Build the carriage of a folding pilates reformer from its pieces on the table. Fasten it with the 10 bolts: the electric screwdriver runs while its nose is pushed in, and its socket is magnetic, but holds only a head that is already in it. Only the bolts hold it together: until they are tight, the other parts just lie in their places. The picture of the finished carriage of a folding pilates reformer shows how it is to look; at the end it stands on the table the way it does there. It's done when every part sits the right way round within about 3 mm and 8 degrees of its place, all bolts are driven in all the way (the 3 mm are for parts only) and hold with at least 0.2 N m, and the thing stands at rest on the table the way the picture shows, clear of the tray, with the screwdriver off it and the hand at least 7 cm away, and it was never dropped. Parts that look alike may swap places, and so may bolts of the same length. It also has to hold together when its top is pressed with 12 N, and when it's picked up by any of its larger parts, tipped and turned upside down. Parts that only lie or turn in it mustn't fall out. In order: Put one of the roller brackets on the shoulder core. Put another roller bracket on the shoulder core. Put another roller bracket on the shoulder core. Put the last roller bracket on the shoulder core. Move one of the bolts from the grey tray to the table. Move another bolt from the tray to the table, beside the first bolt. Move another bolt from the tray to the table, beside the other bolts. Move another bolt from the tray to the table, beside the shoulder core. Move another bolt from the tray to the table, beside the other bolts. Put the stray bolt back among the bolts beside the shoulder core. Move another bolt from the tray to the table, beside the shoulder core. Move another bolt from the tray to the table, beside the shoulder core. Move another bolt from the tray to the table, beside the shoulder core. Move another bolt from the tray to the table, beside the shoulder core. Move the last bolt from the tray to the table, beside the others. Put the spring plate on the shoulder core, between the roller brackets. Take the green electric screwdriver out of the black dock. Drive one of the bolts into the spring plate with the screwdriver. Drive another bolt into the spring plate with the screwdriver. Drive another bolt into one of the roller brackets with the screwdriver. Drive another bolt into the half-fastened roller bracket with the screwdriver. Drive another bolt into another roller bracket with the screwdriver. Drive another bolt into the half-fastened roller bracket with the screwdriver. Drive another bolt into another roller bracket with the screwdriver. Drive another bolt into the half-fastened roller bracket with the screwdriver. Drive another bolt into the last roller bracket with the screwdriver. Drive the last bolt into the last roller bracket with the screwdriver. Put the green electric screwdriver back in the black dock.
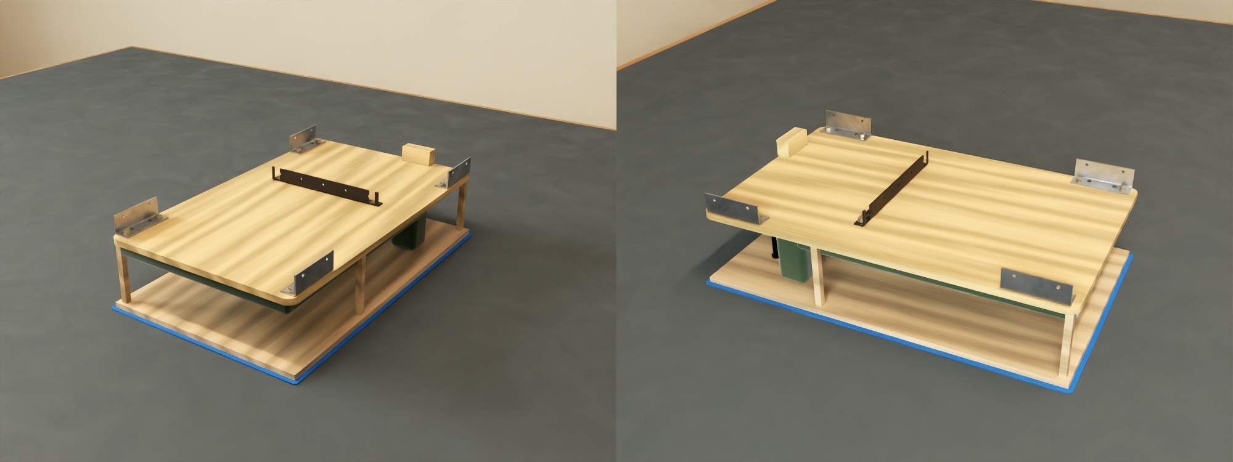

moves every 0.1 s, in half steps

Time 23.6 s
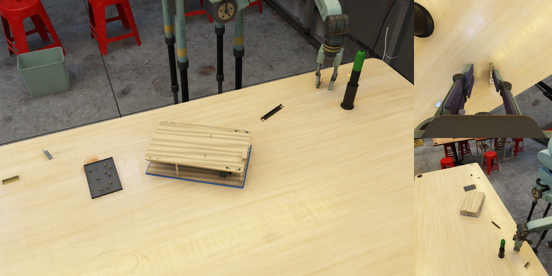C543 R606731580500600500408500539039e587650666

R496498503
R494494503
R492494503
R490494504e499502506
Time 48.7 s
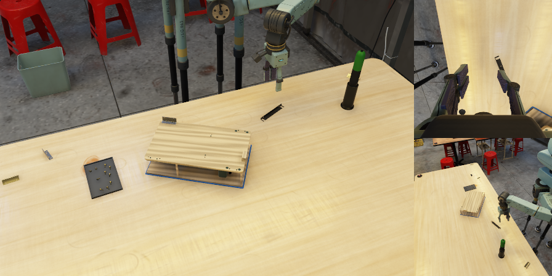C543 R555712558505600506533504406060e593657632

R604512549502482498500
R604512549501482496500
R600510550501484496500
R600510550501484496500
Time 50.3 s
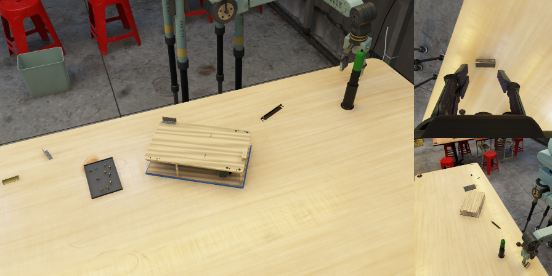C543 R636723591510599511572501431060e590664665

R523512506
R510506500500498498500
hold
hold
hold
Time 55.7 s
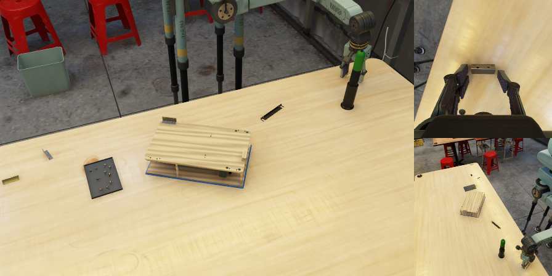C543 R637731591511599511572500430060e591668665

R500506500
R500500500
hold
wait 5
R500498500
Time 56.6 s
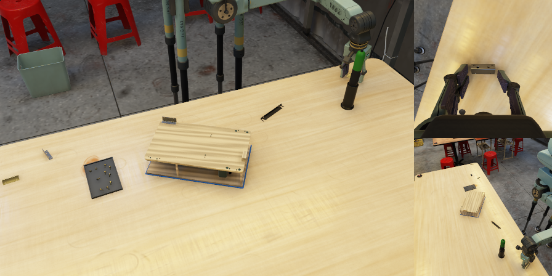C543 R637731591511599511572500430060e591668665

R500496500
hold
hold
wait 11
R500500500500500500482
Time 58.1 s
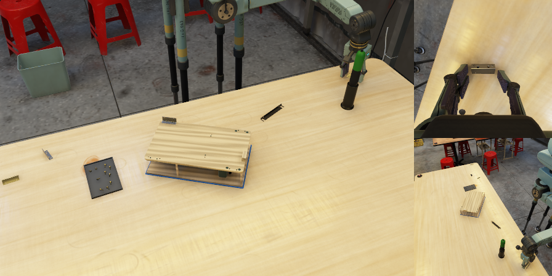C543 R637730591511599511572500430060e591668665

hold
hold
hold
hold
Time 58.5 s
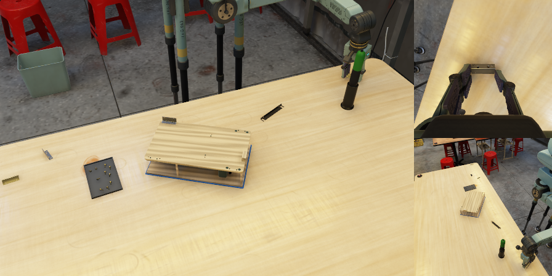C543 R637730591511599511572500430048e591668665

hold
hold
R500500500500500500490
hold
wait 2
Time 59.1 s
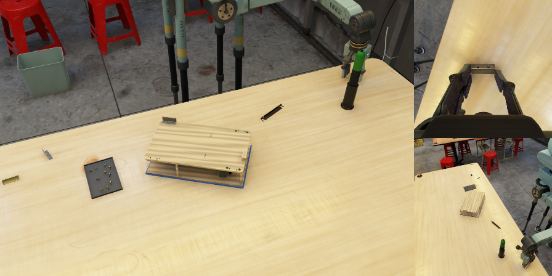C543 R637730591511599511572500430048e591668665

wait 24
R500496500
R500490500
R495482497500502502500
R485472494501504504500
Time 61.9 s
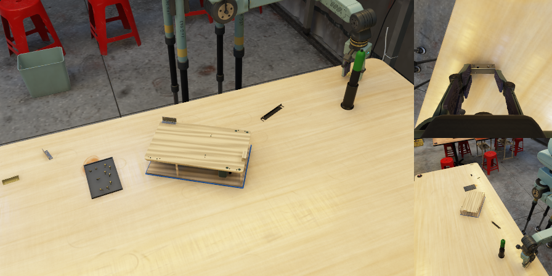C543 R636728590510599511571501430048e591667665

R467466485501506508500
R447466476502508514500
R425474464501512520500
R406480459502514522500
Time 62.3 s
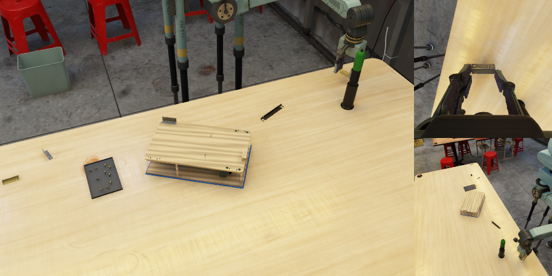C543 R624721585501599512566508425048e591664663

R395486457502516524500e504484475
R389488456500516526500e503476471
R393488455500516526500
R396484449498516527500
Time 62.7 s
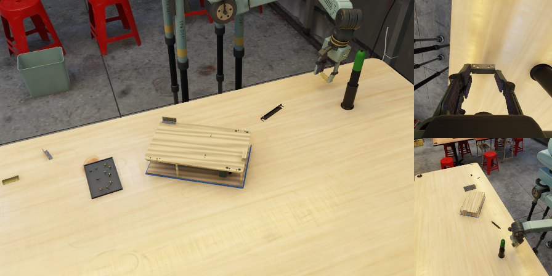C543 R602719576486598513554519418048e592661657

R399480442498516527500
R402480437498516527500
R408480434498514527500
R409482428496514527500
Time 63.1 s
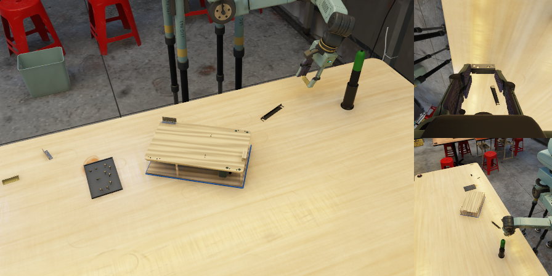C543 R582714563469594515541527413048e594663646

R408482426494514527500
R408480426494514527500
R411480428494514525500
R412484426492514526500
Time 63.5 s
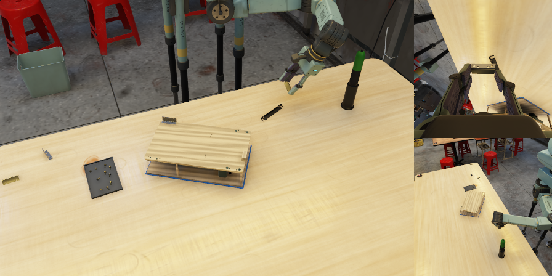C543 R563710548454588516526530408048e595667630

R412488422492514526500
R413488419492514526500
R413486419490512526500e480522416
R414482425490512526500
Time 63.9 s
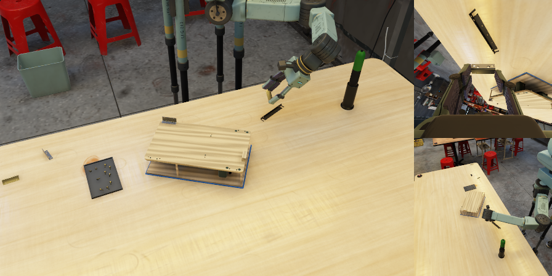C543 R545708531440579516512528405048e591673612

R413482428490510526500
R412482426490510526500
R412486424490510526500
R410486422488510526500
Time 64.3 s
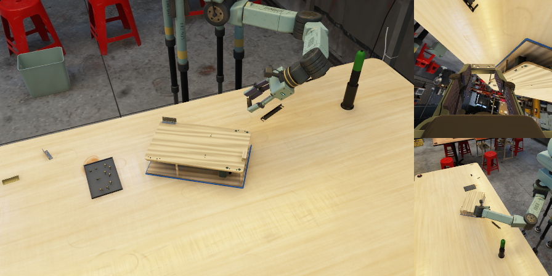C543 R527704516428567517498523403048e585678595

R412488424488508524500e453522427
R412490424486508525500
R410494424486508525500
R405496421486508527500
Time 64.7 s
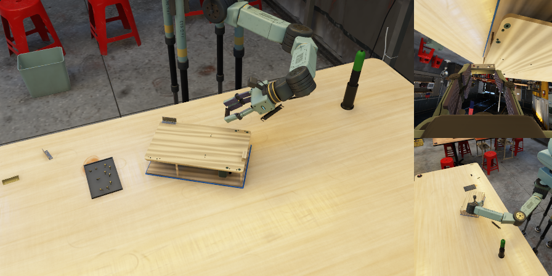C543 R508702500418555517488513402048e574683579

R407494420488506526500
R414498423488504524500
R430510435487504520500
R447520448489502516500
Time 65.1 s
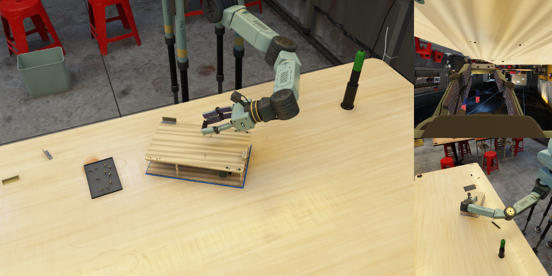C543 R492702486411542518482503402048e557687565

R466528465494500511500
R481534481497500507500
R493530493
R498522498
